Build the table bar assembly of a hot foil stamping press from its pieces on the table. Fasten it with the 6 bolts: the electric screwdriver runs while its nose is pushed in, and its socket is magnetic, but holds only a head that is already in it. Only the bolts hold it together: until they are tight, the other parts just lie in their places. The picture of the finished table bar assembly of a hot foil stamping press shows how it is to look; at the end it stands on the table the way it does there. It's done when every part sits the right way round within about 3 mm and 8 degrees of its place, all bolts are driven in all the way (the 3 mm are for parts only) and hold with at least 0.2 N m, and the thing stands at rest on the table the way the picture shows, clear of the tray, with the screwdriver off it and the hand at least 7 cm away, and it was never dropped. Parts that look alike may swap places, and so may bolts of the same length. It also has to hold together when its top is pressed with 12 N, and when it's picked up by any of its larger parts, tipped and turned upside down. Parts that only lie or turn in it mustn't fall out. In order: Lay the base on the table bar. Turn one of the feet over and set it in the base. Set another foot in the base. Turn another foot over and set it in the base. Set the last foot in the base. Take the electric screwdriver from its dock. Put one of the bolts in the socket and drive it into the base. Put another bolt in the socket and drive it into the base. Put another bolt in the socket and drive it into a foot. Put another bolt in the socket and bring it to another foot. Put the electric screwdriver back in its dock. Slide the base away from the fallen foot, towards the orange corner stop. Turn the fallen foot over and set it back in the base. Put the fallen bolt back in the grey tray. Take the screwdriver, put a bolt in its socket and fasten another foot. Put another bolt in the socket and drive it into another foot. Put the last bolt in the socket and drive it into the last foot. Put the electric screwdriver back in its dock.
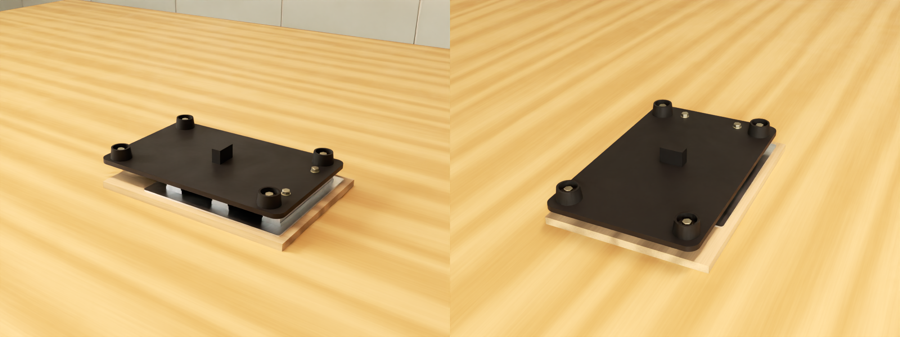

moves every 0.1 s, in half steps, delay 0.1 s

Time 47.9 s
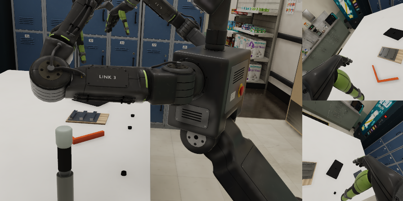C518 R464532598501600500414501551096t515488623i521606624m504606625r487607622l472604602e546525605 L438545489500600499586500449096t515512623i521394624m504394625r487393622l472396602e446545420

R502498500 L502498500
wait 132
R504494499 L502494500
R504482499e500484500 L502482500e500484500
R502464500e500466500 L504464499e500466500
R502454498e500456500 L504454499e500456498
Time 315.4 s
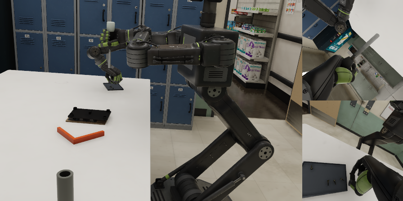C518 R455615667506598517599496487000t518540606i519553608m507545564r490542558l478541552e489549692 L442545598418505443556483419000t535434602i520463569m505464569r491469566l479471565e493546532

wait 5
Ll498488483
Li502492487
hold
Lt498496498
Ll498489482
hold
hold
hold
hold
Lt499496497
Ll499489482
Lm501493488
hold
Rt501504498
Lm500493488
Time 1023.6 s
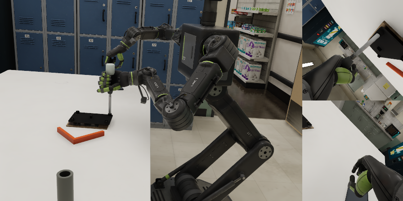C518 R455589651500600500402500479000t517536606i519558608m506543574r490540566l479539560e526541717 L452584543427507432566484427000t535436603i520463568m505464569r491469565l479471564e531589490

L504496497i502493490r500489486
L506496499m501491488l499489484
L504498501
L503498504
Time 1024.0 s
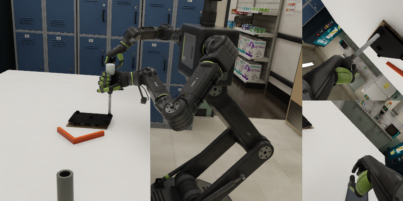C518 R455589651500600500402500479000t517536606i519558608m506543574r490540566l479539560e526541717 L452584543427506432566484427000t535436603i520463568m506464569r491469565l479471564e531589490

Li501493490
L498498500r499489486
L498500498
L499498496m500491489
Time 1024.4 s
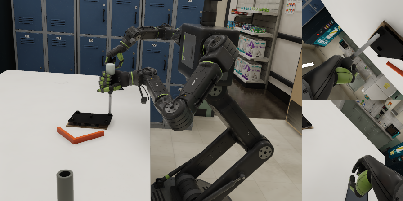C518 R455589651500600500402500479000t517536606i519558608m506543574r490540566l479539560e526541717 L452584543427506432566484427000t535436603i520463568m506464568r491469565l479471563e531589491

L501498494
L503498493i500493490
L505498495m499490489
L504498497
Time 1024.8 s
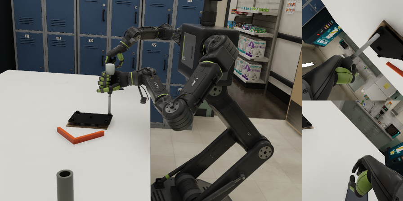C518 R455589651500600500402500479000t517536606i519558608m506543574r490540566l479539560e526541718 L452584543427506432566484427000t535436603i520463568m506464569r491469565l479471563e531589490

L502498500
hold
hold
hold
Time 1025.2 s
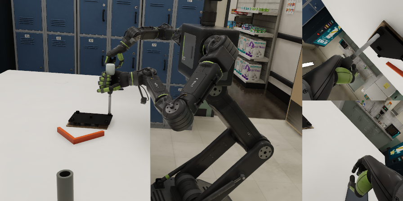C518 R455589651500600500402500479000t517536606i519558608m506543574r490540566l479539560e526541718 L452584543427506432566484427000t535436603i520463568m505464569r491469565l479471563e531589490

Lr498489486
Lm500491488
Li501493490
Le556574553
Lr499489486l499488485
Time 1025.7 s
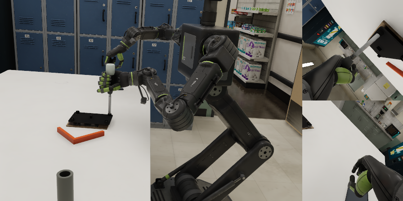C518 R455589651500600500402500479000t517536606i519558608m506543574r490540566l479539560e526541717 L452584543427506432566484427000t535436603i520463568m505464569r490469565l479471563e531589490

R504498499
hold
hold
hold
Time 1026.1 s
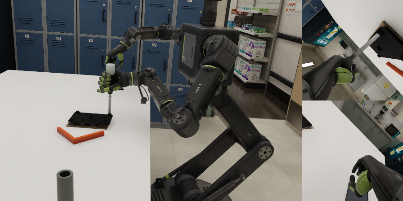C518 R455589651500600500402500479000t517536606i519558608m506543574r490540566l479539560e526540718 L452584543427506432566484427000t535436603i520463568m505464569r491469565l478470564e538598497

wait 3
Lr500489486
Li502493490m501491489
hold
Ll499489484
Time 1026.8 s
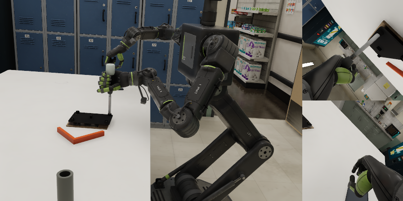C518 R455589651500600500402500479000t517536606i519558608m506543574r490540566l479539560e526540718 L452584543427506432566484427000t535436603i520463568m506464569r491469565l479470564e539598497

hold
Li501493490
Lr499489486
hold
Lm500491489
hold
hold
Li500493490m499491489
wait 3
Lr498489486
hold
L502498500
hold
L504498499
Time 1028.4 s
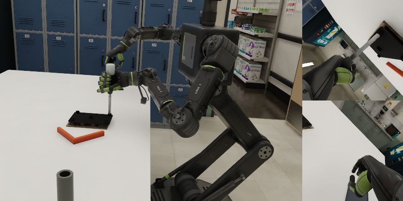C518 R455589651500600500402500479000t517536606i519558608m506543574r490540566l479539560e526540718 L452584543427506432566484427000t535436603i520463568m505464569r490469565l478471564e538599497

L504500499i501493490r499489487
L504500501m501491488
hold
L500498502
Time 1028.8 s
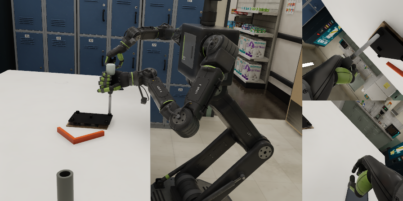C518 R455589651500600500402500479000t517536606i519558608m506543574r490540566l479539560e526540718 L452584543427506432566484427000t535436603i520462568m506464569r491469565l478471564e539599497

hold
L500498500r500489486
L500498498
L501498494
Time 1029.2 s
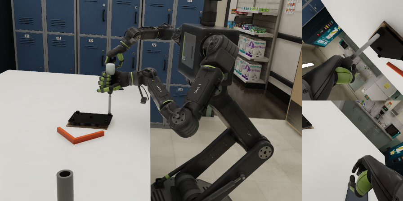C518 R455589651500600500402500479000t517536606i519558608m506543574r490540566l479539560e526540718 L452584544427506432566483427000t535436603i520463568m506464568r491469565l478471564e538599497

L503498493i502493490
L505498495m500491489
L506498497
L506498501
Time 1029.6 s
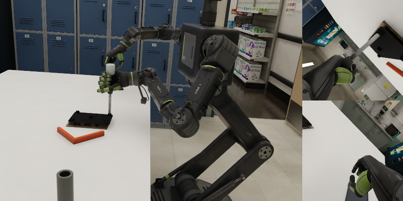C518 R455589651500600500402500479000t517536606i519558608m506543574r490540566l479539560e526540718 L452584543427506432566484427000t535436603i520463568m506464568r491469565l478471564e539599497

L505498503r499489486
L500498502i501493490
hold
Lm499491489
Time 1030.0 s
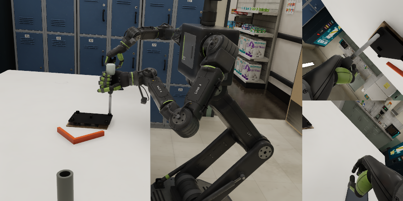C518 R455589651500600500402500479000t517536606i519558608m506543574r490540566l479539560e526540718 L452584543427506432566484427000t535436603i520463568m506464568r491469565l478471564e539599497

L502498498
hold
Li500493489
hold
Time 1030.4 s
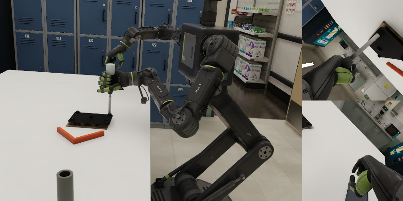C518 R455589651500600500402500479000t517536606i519558608m506543574r490540566l479539560e526540718 L452584543427506432566484427000t535436603i520463568m505464569r491469565l478471564e538599497

hold
Lm500491489e540548551
hold
Li501493490
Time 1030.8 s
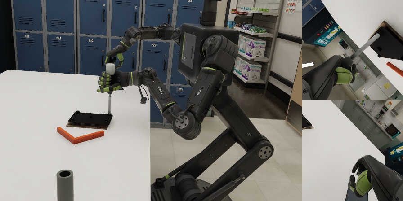C518 R455589651500600500402500478000t517536606i519558608m506543574r490540566l479539560e526541718 L452584543427506432566484427000t535436603i520463568m505464568r491469565l478470563e542603501

hold
hold
Lr498489486
Lm501491489
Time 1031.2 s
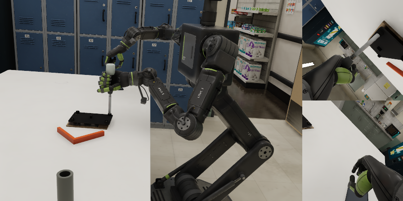C518 R455589651500600500402500479000t517536606i519558608m506543574r490540566l479539560e526541718 L452584543427506432566484427000t535436603i520463568m505464568r491469565l478470563e544605503

hold
Lr499489486
hold
Ll500489484
hold
Lm500491489
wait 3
L502498500
hold
L502500502i502493490l499489484
Lr500489486
L503500504
L500500502i501493490
Lm499491489
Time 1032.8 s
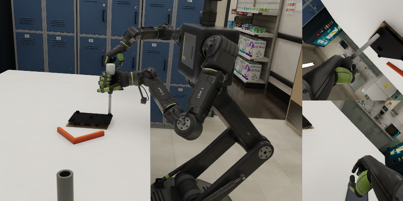C518 R455589651500600500402500479000t517536606i519558608m506543574r490540566l479539560e526541718 L452584544427506432566484427000t535436603i520463568m506464568r491469565l479471563e543605504

L500498498r499489486
L501498496
L503498495
L505498495
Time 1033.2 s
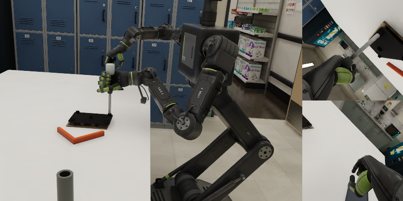C518 R455589651500600500402500479000t517536606i519558608m506543574r490540566l479539560e526541718 L452584544427506432566483427000t535436603i520463568m505464568r491469565l478470563e543605504

L506496497m500491489
L506498501
L505498503
L501498504
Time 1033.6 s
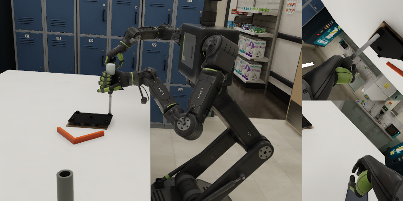C518 R455589651500600500402500479000t517536606i519558608m506543574r490540566l479539560e526541718 L452584544427506432566484427000t535436603i520463568m505464568r491469565l478471563e544605504

L499498504
L498498502
L500498498i500493490
L503498495m501491489
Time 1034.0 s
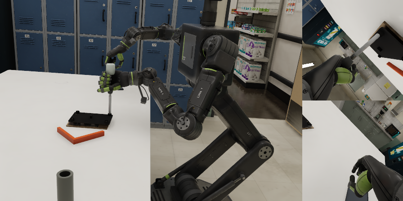C518 R455589651500600500402500478000t517536606i519558608m506543574r490540566l479539560e526541718 L452584544427505432566483427000t535436603i520463568m505464568r491469565l478470563e543605504

hold
hold
hold
hold
